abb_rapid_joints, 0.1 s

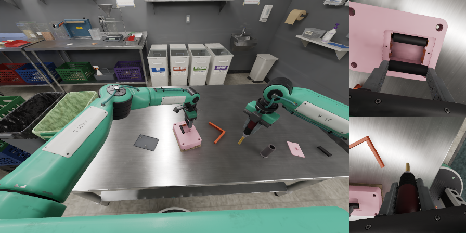R joints 67 71 -63 120 -93 98 107, 477 -369 268, -1 1 -100, -87 -50 0, 30. L joints 87 -6 -111 56 99 -71 -14, 656 -109 121, 0 0 -100, 97 26 0, 66. Torso joints 675. Base. Camera 137 -6 708, 70 -2 -72, -3 -100 0
T_ROB_R: MoveAbsJ [67.5,71.1,-63.3,120.2,-93.3,97.8,107.1], vmax, fine, tool0;
T_ROB_R: g_MoveTo 29.7;
T_ROB_L: MoveAbsJ [87.1,-5.8,-110.9,56.4,99.2,-71.1,-13.6], vmax, fine, tool0;
T_ROB_L: g_MoveTo 66.1;
Set_torso [675.2];
Set_base [0.0,0.0,0.0];

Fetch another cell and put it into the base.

T_ROB_R: MoveAbsJ [67.5,71.1,-63.2,120.2,-93.2,97.9,107.2], vmax, fine, tool0;
T_ROB_R: g_MoveTo 9.6;
T_ROB_L: MoveAbsJ [85.6,-6.1,-111.5,55.7,97.9,-69.9,-12.9], vmax, fine, tool0;
T_ROB_L: g_MoveTo 55.0;
